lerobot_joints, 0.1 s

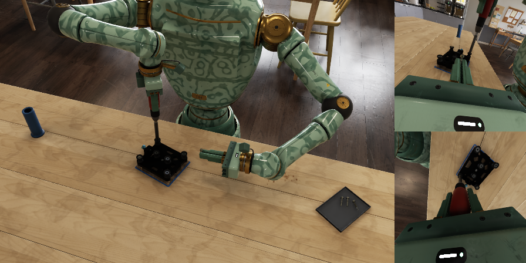R joints 118 27 -93 116 -110 107 -66, 417 -71 217, 0 0 -100, 86 50 0, 34. L joints 60 55 -74 96 -34 57 -123, 474 112 102, 0 -100 -9, -100 0 0, 3. Torso joints 233. Base. Camera 1168 294 917, -68 -20 -71, -30 95 2
{"right_j1.pos": 118.5, "right_j2.pos": 27.2, "right_j3.pos": -92.6, "right_j4.pos": 116.2, "right_j5.pos": -109.6, "right_j6.pos": 106.7, "right_j7.pos": -65.8, "right_grip.pos": 31, "left_j1.pos": 59.8, "left_j2.pos": 54.5, "left_j3.pos": -74.0, "left_j4.pos": 95.6, "left_j5.pos": -33.6, "left_j6.pos": 56.8, "left_j7.pos": -123.0, "left_grip.pos": 2, "t1.pos": 232.8, "forward.pos": 0.0, "left.pos": 0.0, "turn_left.pos": 0.0}

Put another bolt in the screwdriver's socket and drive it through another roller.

{"right_j1.pos": 119.8, "right_j2.pos": 27.4, "right_j3.pos": -92.0, "right_j4.pos": 115.7, "right_j5.pos": -108.4, "right_j6.pos": 107.7, "right_j7.pos": -66.8, "right_grip.pos": 0, "left_j1.pos": 59.8, "left_j2.pos": 54.6, "left_j3.pos": -74.0, "left_j4.pos": 95.8, "left_j5.pos": -33.6, "left_j6.pos": 56.7, "left_j7.pos": -123.0, "left_grip.pos": 0, "t1.pos": 232.7, "forward.pos": -0.1, "left.pos": 0.0, "turn_left.pos": 0.0}
